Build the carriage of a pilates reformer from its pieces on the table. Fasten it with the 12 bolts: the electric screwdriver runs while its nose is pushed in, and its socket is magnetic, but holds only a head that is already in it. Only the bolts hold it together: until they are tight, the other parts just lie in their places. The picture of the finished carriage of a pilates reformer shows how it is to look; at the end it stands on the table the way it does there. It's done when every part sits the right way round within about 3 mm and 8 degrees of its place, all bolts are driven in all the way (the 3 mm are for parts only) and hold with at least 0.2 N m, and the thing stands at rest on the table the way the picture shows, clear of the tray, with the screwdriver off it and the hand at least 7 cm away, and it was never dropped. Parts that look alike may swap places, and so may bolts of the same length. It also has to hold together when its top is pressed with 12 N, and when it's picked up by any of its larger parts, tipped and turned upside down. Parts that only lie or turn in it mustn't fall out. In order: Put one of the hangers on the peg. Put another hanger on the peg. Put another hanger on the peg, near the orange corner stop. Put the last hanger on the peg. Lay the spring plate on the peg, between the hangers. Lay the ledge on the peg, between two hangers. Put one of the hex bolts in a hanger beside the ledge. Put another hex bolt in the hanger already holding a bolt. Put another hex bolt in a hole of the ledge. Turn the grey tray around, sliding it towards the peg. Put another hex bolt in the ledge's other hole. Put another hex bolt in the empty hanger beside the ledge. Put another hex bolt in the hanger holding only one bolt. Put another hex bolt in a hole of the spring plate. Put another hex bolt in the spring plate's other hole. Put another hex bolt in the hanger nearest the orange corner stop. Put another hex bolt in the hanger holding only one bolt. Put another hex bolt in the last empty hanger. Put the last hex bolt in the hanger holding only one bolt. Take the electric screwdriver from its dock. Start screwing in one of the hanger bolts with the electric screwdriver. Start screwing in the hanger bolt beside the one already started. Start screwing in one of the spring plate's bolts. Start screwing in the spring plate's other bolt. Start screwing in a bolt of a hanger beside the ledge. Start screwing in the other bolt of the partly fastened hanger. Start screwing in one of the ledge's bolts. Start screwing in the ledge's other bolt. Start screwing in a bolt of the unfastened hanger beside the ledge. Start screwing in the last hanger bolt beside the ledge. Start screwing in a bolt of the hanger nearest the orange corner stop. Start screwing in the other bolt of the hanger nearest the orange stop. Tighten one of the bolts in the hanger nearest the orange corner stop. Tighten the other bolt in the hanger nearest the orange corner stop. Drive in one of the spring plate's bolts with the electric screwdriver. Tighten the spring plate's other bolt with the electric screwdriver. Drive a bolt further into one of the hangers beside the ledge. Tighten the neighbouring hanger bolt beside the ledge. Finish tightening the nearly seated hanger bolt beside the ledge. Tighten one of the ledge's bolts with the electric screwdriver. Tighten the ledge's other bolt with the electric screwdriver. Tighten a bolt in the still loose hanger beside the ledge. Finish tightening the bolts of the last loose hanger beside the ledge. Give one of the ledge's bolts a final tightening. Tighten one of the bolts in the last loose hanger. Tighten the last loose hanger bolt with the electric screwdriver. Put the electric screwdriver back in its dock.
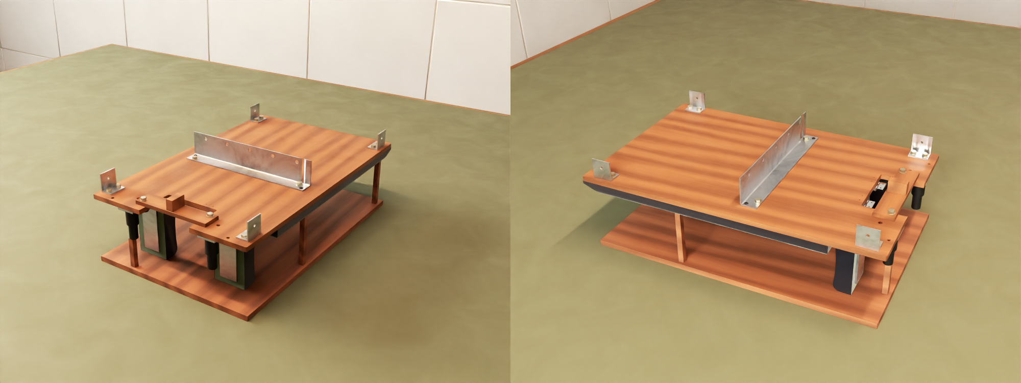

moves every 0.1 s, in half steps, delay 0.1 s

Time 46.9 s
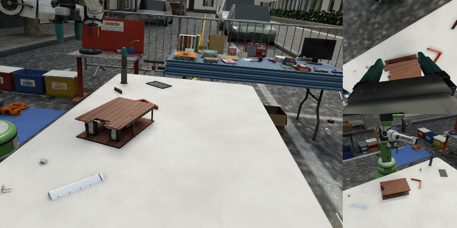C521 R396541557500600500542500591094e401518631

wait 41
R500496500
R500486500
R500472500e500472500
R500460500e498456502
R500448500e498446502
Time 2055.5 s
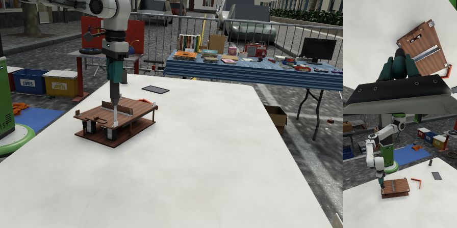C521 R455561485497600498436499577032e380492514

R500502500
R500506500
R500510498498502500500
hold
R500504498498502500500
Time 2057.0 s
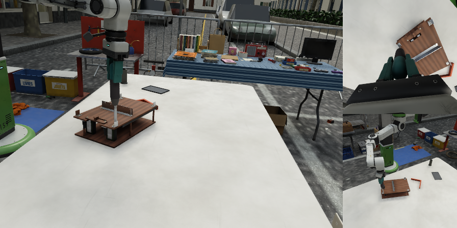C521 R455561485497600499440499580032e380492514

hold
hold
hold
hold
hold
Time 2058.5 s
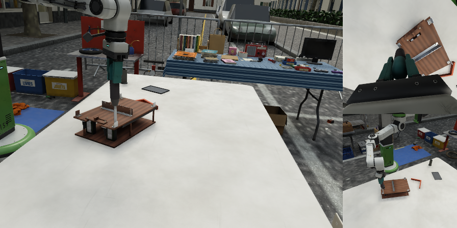C521 R455561485497600499442499582032e380492514

hold
R500496498498502500500
R500496498498504500500
hold
R500498498
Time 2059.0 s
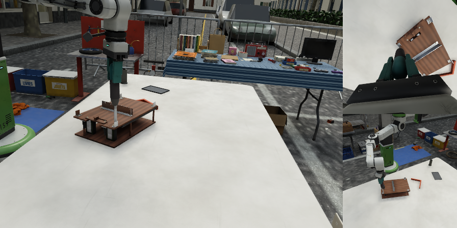C521 R455561485497600499444499583032e380492514

hold
hold
hold
hold
hold
hold
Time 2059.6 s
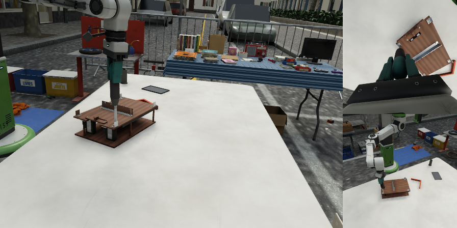C521 R455561485497600499444499583032e380492514

hold
R500500500
R498502500496502499500
R498506498
R498510498498502500500
R500510498
R500506498496502501500
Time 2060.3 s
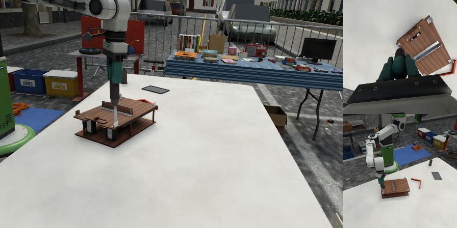C521 R455562485497600499445499584032e380492514

R500498498
R500492498496502499500
R498494498
R500494498498502500500
hold
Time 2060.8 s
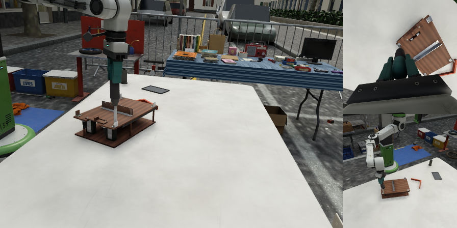C521 R455561485497600499447499585032e380492514

R500496498496502499500
R498496498496504499500
R499498496
hold
hold
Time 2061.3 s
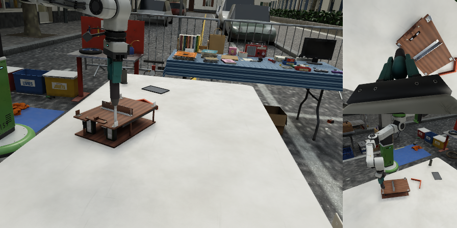C521 R455561485497600500449499586032e380492514

R500498498
hold
hold
hold
hold
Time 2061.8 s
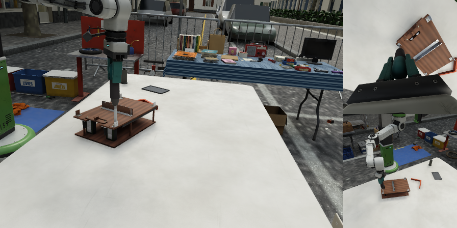C521 R455561485497600499449499586032e380492514

R498500498
R498502498
R498506498496502499500
R498510498
R498510498496502501500
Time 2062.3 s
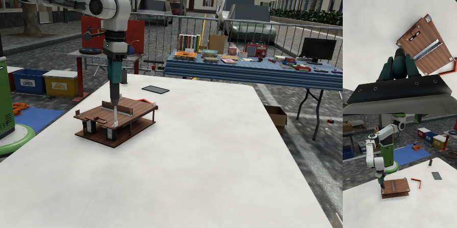C521 R455561485497600499449499586032e380492514

R500508498496502501500
R500502498
R500494498496502499500
R500494498
R500496498498502500500
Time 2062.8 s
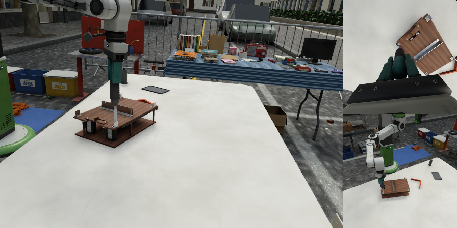C521 R455562485497600499450499587032e380492514

R500496498498504500500
hold
hold
R500498498496502499500
hold
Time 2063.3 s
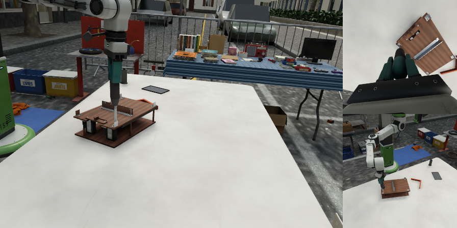C521 R455561485496600499452499588032e381492514

hold
hold
hold
hold
hold
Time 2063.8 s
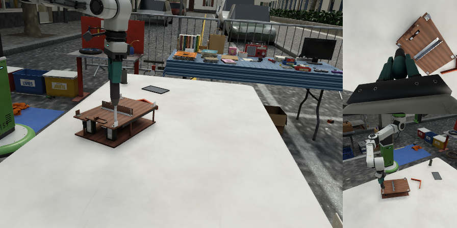C521 R455561485496600499453499588032e381492514

hold
hold
R498500498
R498504498496502499500
R498508498
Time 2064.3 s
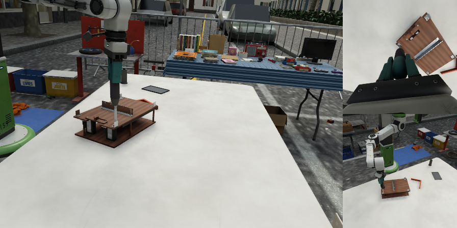C521 R455561485496600499453499588032e380492514

R500510498
R500510498496502501500
R500504498
R498496498498502500500
R498492498
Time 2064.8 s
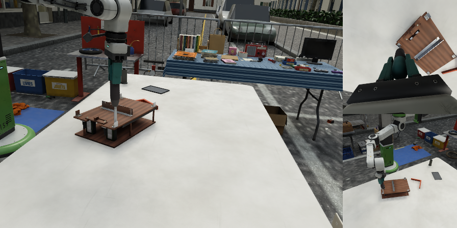C521 R455562485496600499454499589032e381492514

R500496500496502499500
R500496500
R498496498498502500500
R498496498498504500500
R500498498
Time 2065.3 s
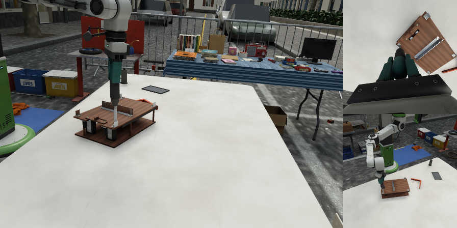C521 R455561485497600499456499590032e380492514

hold
hold
hold
hold
hold
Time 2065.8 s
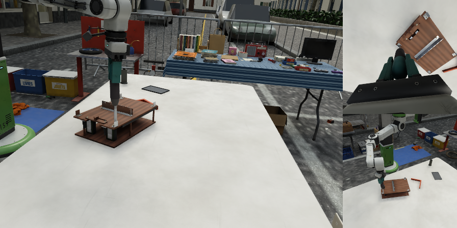C521 R455561485496600500457499590032e381492514

hold
hold
hold
R498500498
R498502498496502499500
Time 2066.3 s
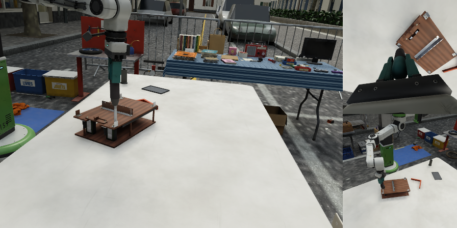C521 R455561485496600500457499590032e381492514

R500506498
R500512498496502501500
hold
R500506498496502499500
R500500498496504499500
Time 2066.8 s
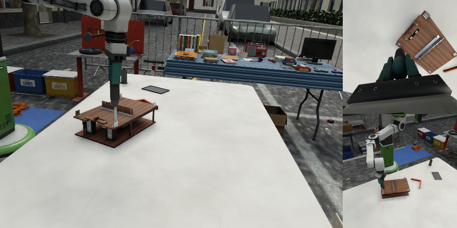C521 R455562485496600500458499591032e381492514

R500494498
R500494498
R498496498498502500500
hold
R498496498496502499500
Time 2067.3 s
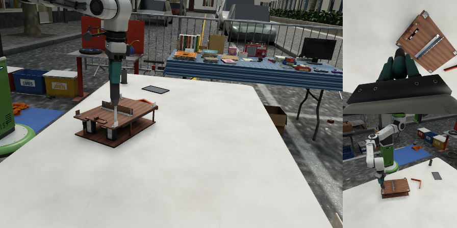C521 R455561485496600500460499592032e381492514

R500496498496502499500
R500498498
R500498498
hold
hold
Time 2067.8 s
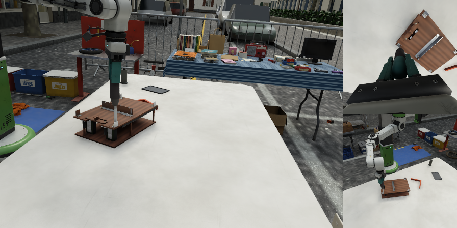C521 R455561486496600500461499592032e380492514

hold
hold
hold
hold
R500500498496502499500
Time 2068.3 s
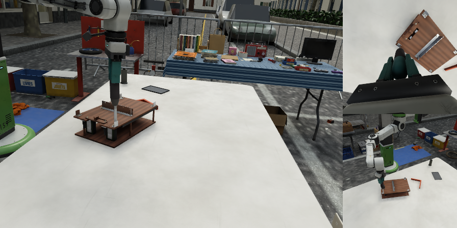C521 R455561486497600500461499592032e380492514

hold
R500504498496502499500
R500510498
R500512498496502499500
hold
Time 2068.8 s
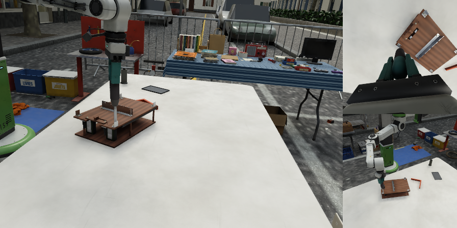C521 R455562486497600500463499593032e380492514

R500500498496502499500
R498492498496502499500
R498492498498502500500
R498494498498502500500
R500494498496502501500
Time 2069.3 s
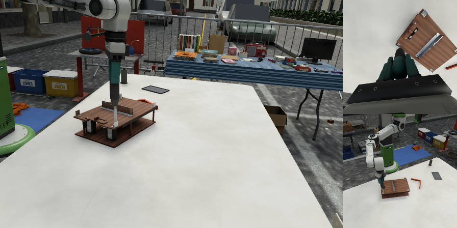C521 R455562485497600500464499593032e380492514

R498494498496502501500
hold
R498496498498502500500
R500496498
R500496498496502501500
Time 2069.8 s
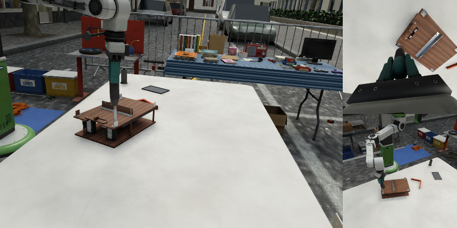C521 R455561485497600500466499594032e380492514

hold
hold
hold
hold
hold
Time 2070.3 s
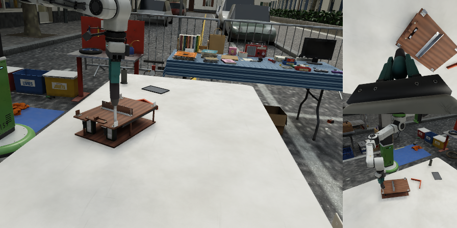C521 R455561486496600500466499594032e380492514

hold
hold
hold
hold
hold
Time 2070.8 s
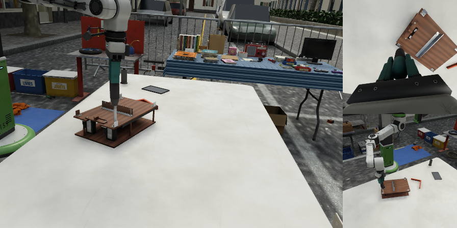C521 R455561486496600500466499594032e380492514

hold
hold
hold
hold
hold
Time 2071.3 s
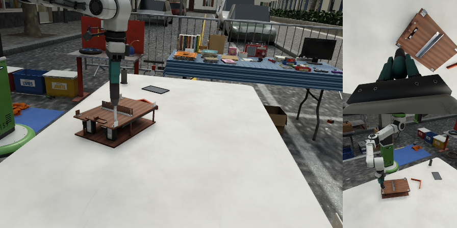C521 R455561486496600500466499594032e380492514

hold
hold
hold
hold
R500498498
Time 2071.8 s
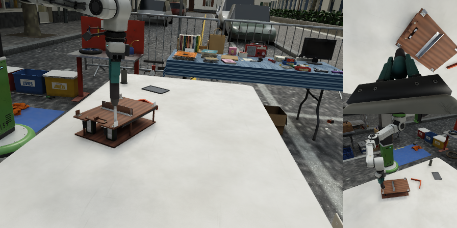C521 R455561486496600500466499594032e380492514

R500500498
R500504498496502499500
R500510498
R500512498496502499500
R500510498496502499500
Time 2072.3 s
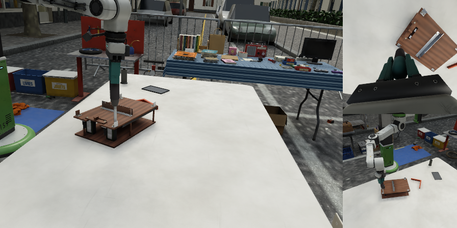C521 R455562486496600500467499594032e381492514

R500502498
R500496498496502499500
R498494498496504499500
hold
hold
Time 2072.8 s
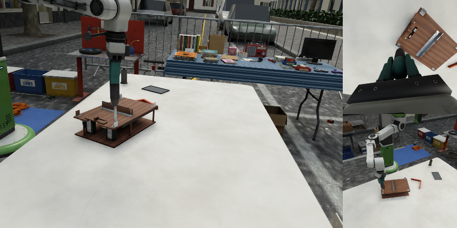C521 R455562486496600500469499595032e381492514

R500498498496502499500
hold
R500498498498502500500
hold
R500500498
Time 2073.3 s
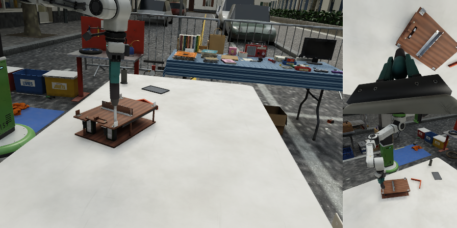C521 R455561486496600500470499596032e380492514

hold
hold
hold
hold
hold
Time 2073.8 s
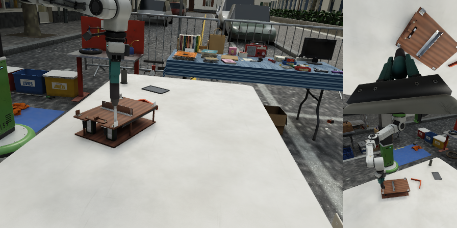C521 R455561486496600500470499596032e381492514

hold
R500500498496502499500
hold
R500504498496502499500
R500508498
R500510498496502499500
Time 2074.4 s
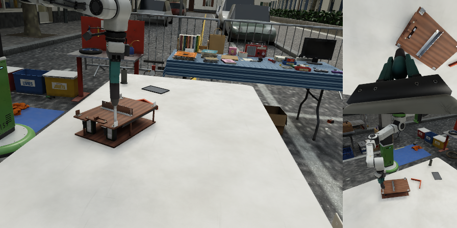C521 R455561486496600500472499596032e381492514

hold
R500498500500500500500
hold
hold
hold
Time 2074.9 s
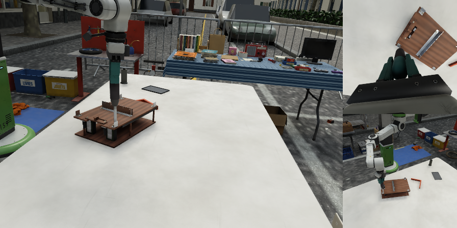C521 R455562486496600501472498596032e381492514

hold
hold
hold
hold
R500500500500496500500
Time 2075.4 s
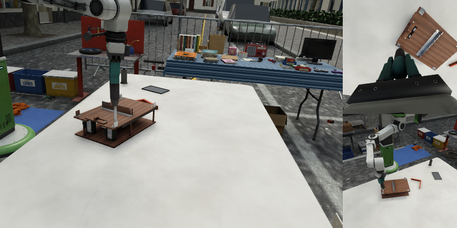C521 R455562486496600500472499596032e381492514

R500498500500492500500
R500494500500492500500
R500492500
R500488500500498500500
R500484500
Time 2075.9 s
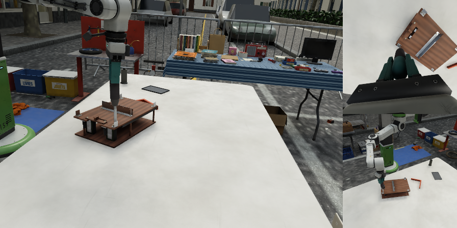C521 R455562486496600500467499594032e381492514

R500486500
hold
hold
hold
hold
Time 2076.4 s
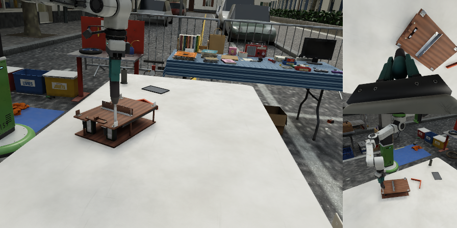C521 R455560486496600500467499594032e381491514

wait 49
R500492500
R498486502
R498480502
R498474502
R498476498
R501482492498500500500
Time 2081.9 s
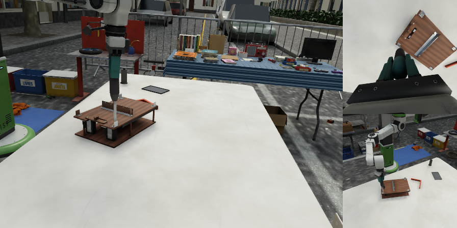C521 R455557486496600500467499594032e380489513

R506490489
R508496489498500500500
R505498493
R501498496
hold
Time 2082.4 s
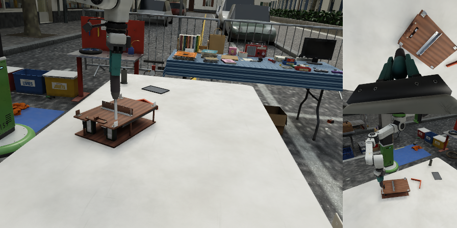C521 R456555484496600499467500594032e381488513

hold
hold
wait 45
R489498502
R479500502
R484506501
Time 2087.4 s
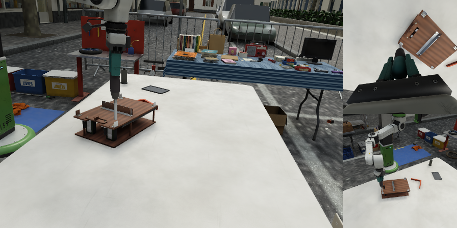C521 R455555484496600499467500594032e381488513

R496514501
R500518500
R502518498
R502512498
hold
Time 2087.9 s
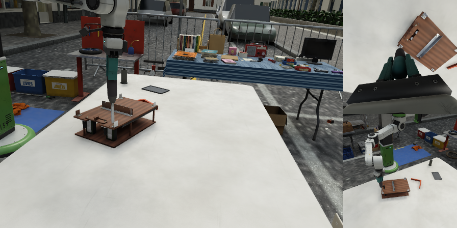C521 R453559483496600499467500594032e379490513

R498500500
R498502500
hold
R500500502
hold
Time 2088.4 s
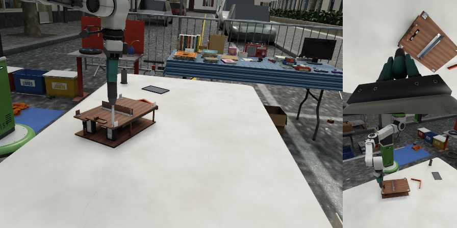C521 R454560483496600499467500594032e379491513

hold
R500500500
hold
hold
hold
